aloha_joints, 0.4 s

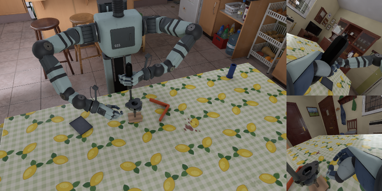R joints 110 45 23 95 -33 -21 -15, 521 -130 140, -24 85 -47, 96 27 0, 7, tips 14 25 91, 15 54 91, 5 36 62, -8 34 55. L joints 104 29 47 112 -37 -5 -1, 416 -97 271, -49 -87 -1, -87 49 1, 0, tips 12 -49 97, 18 -43 103, 4 -41 103, -11 -41 102. Torso joints 682. Base. Camera 1211 -265 882, -69 25 -68, 34 94 1
[1.818, 0.509, 0.812, 1.948, -0.649, -0.092, -0.024, 0.00, 0.012, -0.049, 0.097, 0.018, -0.043, 0.103, 0.004, -0.041, 0.103, -0.011, -0.041, 0.102, 1.928, 0.787, 0.406, 1.665, -0.575, -0.364, -0.263, 0.09, 0.014, 0.025, 0.091, 0.015, 0.054, 0.091, 0.005, 0.036, 0.062, -0.008, 0.034, 0.055, 0.682, 0.000, 0.000, 0.000]

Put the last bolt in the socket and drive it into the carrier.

[1.804, 0.505, 0.807, 1.937, -0.652, -0.097, -0.031, 0.00, 0.025, -0.067, 0.084, 0.017, -0.027, 0.095, 0.004, -0.037, 0.101, -0.010, -0.040, 0.101, 1.926, 0.785, 0.408, 1.661, -0.575, -0.365, -0.261, 0.10, 0.014, 0.025, 0.091, 0.015, 0.053, 0.091, 0.005, 0.037, 0.063, -0.008, 0.034, 0.055, 0.682, 0.000, 0.000, 0.000]
